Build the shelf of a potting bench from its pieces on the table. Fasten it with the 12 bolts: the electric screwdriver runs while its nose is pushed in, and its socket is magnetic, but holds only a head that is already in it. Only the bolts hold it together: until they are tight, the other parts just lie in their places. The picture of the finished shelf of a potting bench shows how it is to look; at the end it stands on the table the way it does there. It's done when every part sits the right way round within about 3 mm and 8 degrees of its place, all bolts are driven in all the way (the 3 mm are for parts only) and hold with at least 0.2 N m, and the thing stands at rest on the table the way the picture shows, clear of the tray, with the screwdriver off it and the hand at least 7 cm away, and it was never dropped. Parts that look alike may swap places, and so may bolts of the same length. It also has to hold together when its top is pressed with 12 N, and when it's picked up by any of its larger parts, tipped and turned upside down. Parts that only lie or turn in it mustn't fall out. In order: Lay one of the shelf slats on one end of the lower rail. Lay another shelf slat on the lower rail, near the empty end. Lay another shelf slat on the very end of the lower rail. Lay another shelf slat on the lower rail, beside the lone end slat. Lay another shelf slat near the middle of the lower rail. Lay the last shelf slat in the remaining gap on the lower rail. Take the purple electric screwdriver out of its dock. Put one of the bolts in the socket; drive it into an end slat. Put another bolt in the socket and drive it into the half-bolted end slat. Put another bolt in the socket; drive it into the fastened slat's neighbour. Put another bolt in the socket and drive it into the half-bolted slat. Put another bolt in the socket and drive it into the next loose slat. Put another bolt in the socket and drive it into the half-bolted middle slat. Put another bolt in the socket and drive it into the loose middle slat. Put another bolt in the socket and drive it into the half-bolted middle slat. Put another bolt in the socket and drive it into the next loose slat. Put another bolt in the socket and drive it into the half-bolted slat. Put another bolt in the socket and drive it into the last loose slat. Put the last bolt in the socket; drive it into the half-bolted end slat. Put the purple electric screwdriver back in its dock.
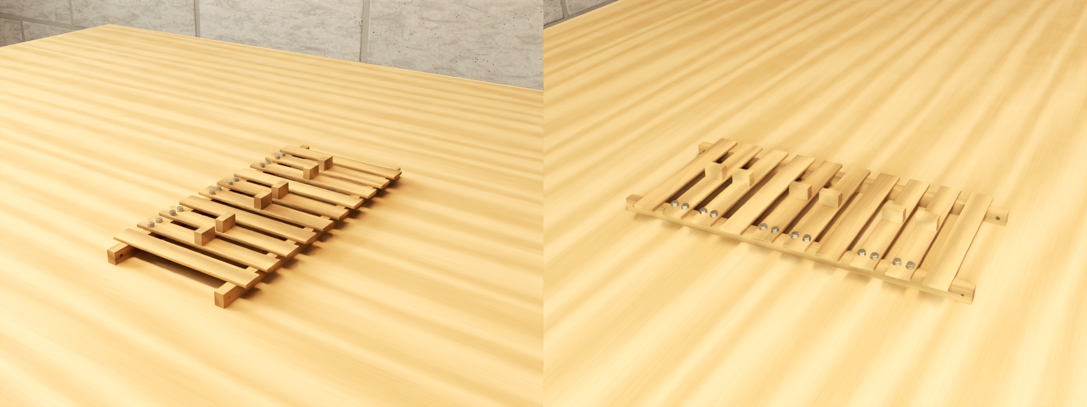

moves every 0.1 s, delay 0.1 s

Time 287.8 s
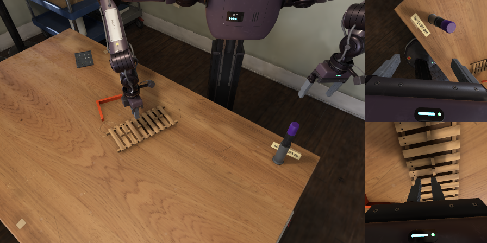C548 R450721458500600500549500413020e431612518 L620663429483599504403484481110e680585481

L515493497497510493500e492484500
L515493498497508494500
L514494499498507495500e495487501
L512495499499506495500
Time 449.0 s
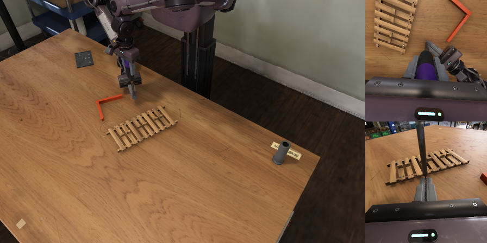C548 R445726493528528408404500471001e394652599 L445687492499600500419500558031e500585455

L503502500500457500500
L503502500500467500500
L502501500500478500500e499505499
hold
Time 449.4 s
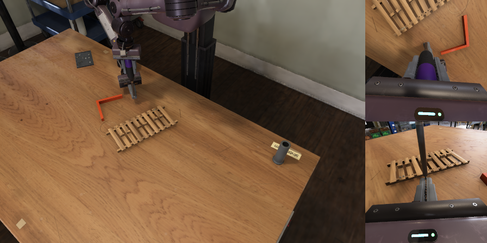C548 R445726493528528408404500470001e394652599 L445687492499600500400499500031e501590452

L502501501500503500500
L502501500500507500500
L502501500500504500500
hold
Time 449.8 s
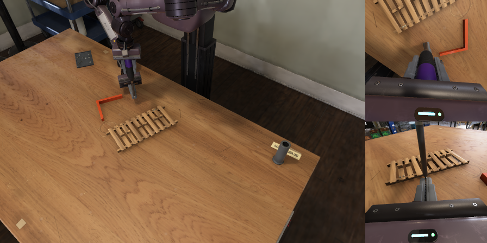C548 R445726493528528408404500471001e394652599 L445687492500600500400500497031e501590452

hold
hold
hold
hold
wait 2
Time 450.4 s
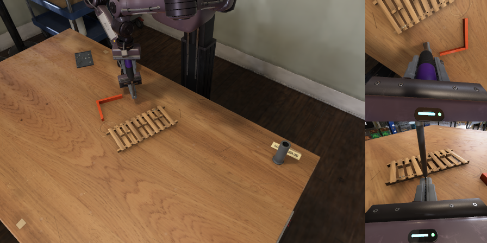C548 R445726493528528408404500471001e394652599 L445687492500600500400500498031e501590452

hold
hold
hold
hold
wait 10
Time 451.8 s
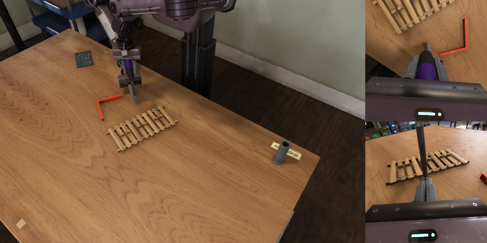C548 R445726493528528408404500471001e394652599 L445687492500600500400500498031e501590452

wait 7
R501499500500500500514
R501499500500500500508
hold
hold
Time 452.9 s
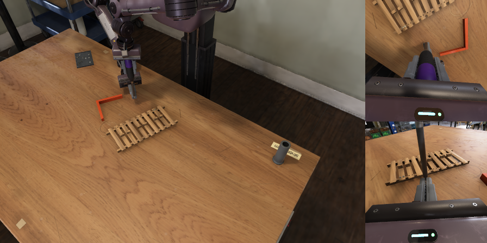C548 R445726493528528408404500470001e394652599 L445688492500600500400500498031e501590452

hold
hold
hold
R501499503
R500499505
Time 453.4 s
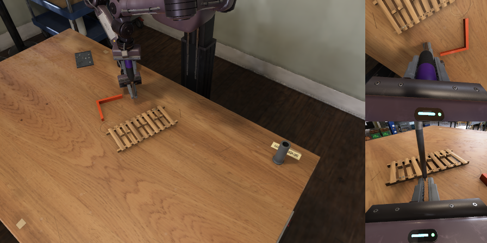C548 R445726493528528408404500471008e394652599 L445688492500600500400500498031e501590452

R499500509
R497500513
R495500520 L502495500500501500500
R492500526501500499500 L504492499
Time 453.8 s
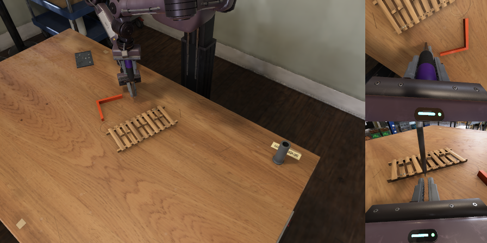C548 R443726497528528408404500471008e394651601 L445688492500600500400500498031e501590452

R485499532505503492500 L511493494500502500500
R479499534511506485500 L518496489500504500500
R476500532515508481500 L526499484500506500500
R475500529517510478500 L532502480500507500500
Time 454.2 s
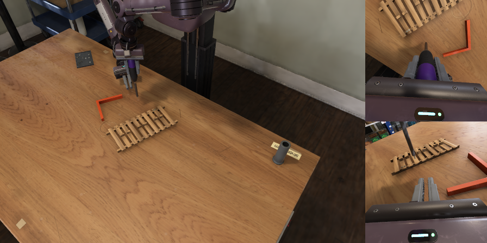C548 R435726512527534410404518478008e392642610 L450686489500600500400500503031e505589450

R474500527518512477500 L531505481500506500500e528498488
R474501526519514477500 L526506484500505500500
R473501527519515478500 L518507489500504500500
R472500527518516478500 L513508493500503500500
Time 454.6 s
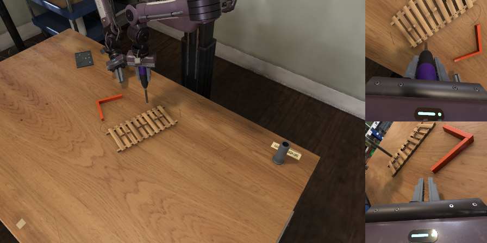C548 R424726524525549416415553506008e392629619 L462688480500600500401500512031e517588444

R473500526517517478500 L508507496
R473500526517518479500 L504504498
R473500527518519480500 L502502500
R474500527518520481500 L501500500
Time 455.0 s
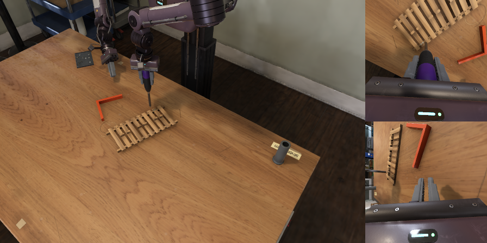C548 R411726536522562425443571542008e393618625 L464692479500600500401500513031e520590442

R474500526517521482500
R474500526516522483500
R473500526516523483500
R473500527516524484500
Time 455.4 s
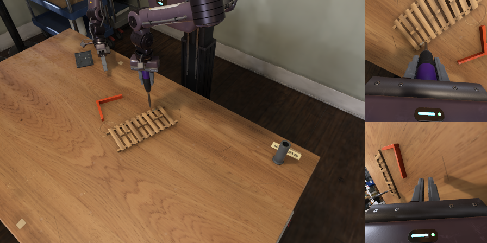C548 R399727548518574435482567572008e396609628 L464692479500600500401500513031e520590442

R473500526516525485500e507492507
R473500526516526486500 Le498499501
R473500526515526487500e504495504
R473500527515527488500
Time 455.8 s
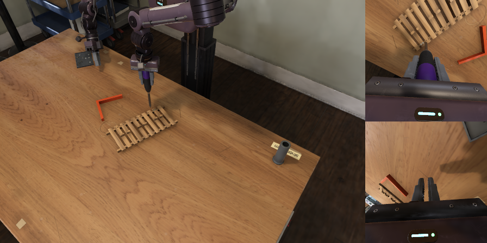C548 R387727559514584448527547584008e398604631 L464691479500600500401500513031e520590442

R474500527514528489500
R473499527514528490500
R473500526514528491500
R473499526513529493500
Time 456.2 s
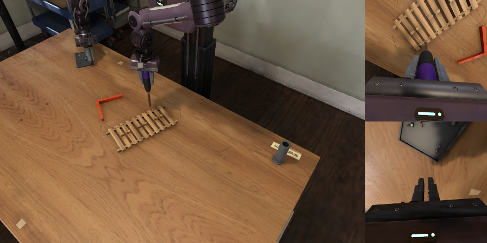C548 R374727572509592462567522571008e400602632 L464692479500600500401500513031e521590443

R473499526513530494500
R474499527513530495500
R474499526512531496500
R474500527511530497500
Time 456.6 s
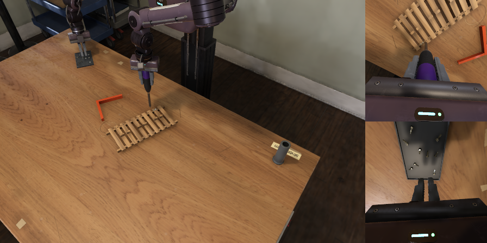C548 R362727583504597477593504535008e399603632 L464692479500600500401500513031e521590443

R476501524510527498500
R480501520508523500500
R485503516506518501500
R489504513505514501500
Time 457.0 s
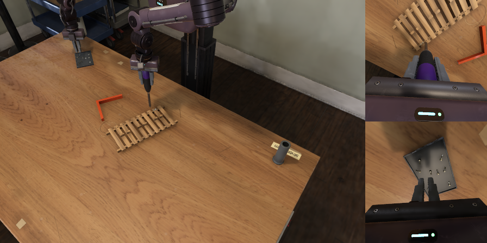C548 R352728593500599489600500497008e398606631 L464692479500600500401500513031e521590443

R494505507503508500500
R498505503501503500500
R500503501
hold
